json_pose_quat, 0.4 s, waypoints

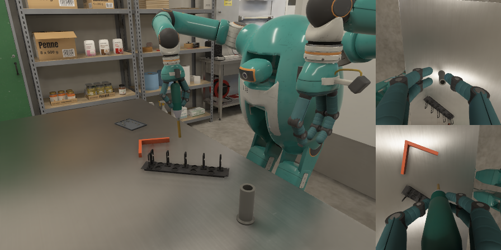R 410 -137 967, -6 6 -100, -100 3 6, 27, tips 0 -22 145, 12 22 146, -12 22 146. L 425 433 1040, 0 0 -100, 100 0 0, 22, tips 0 20 145, 12 -19 147, -12 -18 146. Base. Camera 883 732 1259, -48 -80 -36, -85 52 -2
{"right": {"position": [0.410, -0.137, 0.967], "rotation": [0.001, 0.695, -0.718, -0.040], "gripper": 0.027, "thumb": [0.000, -0.022, 0.145], "index": [0.012, 0.022, 0.146], "middle": [-0.012, 0.022, 0.146]}, "left": {"position": [0.425, 0.433, 1.040], "rotation": [0.001, 0.707, 0.707, 0.000], "gripper": 0.022, "thumb": [0.000, 0.020, 0.145], "index": [0.012, -0.019, 0.147], "middle": [-0.012, -0.018, 0.146]}, "base": [0.000, 0.000, 0.000]}

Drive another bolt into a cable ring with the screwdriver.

{"right": {"position": [0.414, -0.270, 0.971], "rotation": [0.000, 0.846, -0.532, -0.024], "gripper": 0.012, "thumb": [0.000, 0.004, 0.133], "index": [0.012, 0.001, 0.138], "middle": [-0.012, 0.002, 0.139]}, "left": {"position": [0.425, 0.433, 1.041], "thumb": [0.000, 0.019, 0.145], "middle": [-0.012, -0.019, 0.146]}}
